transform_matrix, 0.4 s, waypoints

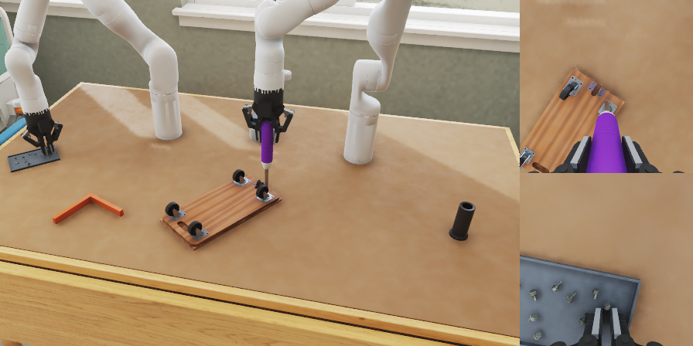R 279 -662 28, 0 0 -100, -81 59 0, 8. L 340 83 211, 0 -1 -100, 0 100 -1, 37. Camera 1430 303 868, -80 -18 -57, -22 98 0
right matrix: -0.587 -0.810 -0.003 0.279 -0.810 0.587 -0.002 -0.662 0.003 0.002 -1.000 0.028; gripper: 0.008
left matrix: -1.000 -0.003 -0.002 0.340 -0.003 1.000 -0.010 0.083 0.002 -0.010 -1.000 0.211; gripper: 0.037

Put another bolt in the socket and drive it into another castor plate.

right matrix: -0.587 -0.810 -0.003 0.279 -0.810 0.587 -0.001 -0.662 0.003 0.002 -1.000 0.026; gripper: 0.009
left matrix: -1.000 -0.002 -0.001 0.338 -0.002 1.000 -0.010 0.082 0.001 -0.010 -1.000 0.212; gripper: 0.027
